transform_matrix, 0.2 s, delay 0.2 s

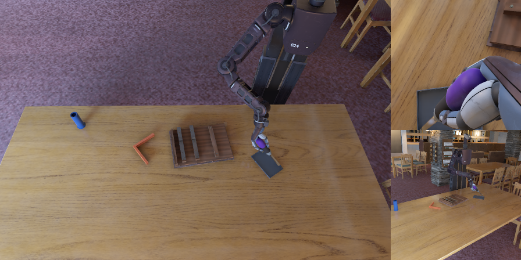R 543 -77 119, 40 72 -57, 34 -70 -63, 23, tips 13 22 104, 19 56 105, 5 58 104, -9 36 47, -18 35 42. Base. Camera 1162 -314 1180, -52 -9 -85, -21 98 2
matrix: 0.852 0.337 0.399 0.543 -0.060 -0.696 0.716 -0.077 0.519 -0.634 -0.573 0.119; gripper: 0.023; thumb: 0.013 0.022 0.104; index: 0.019 0.056 0.105; middle: 0.005 0.058 0.104; ring: -0.009 0.036 0.047; little: -0.018 0.035 0.042
base: 0.000 0.000 0.000

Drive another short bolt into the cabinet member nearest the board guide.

matrix: 0.872 0.226 0.435 0.537 -0.221 -0.611 0.760 -0.092 0.437 -0.759 -0.483 0.104; gripper: 0.008; thumb: 0.014 0.037 0.100; index: 0.018 0.049 0.103; middle: 0.005 0.050 0.102; little: -0.018 0.034 0.043
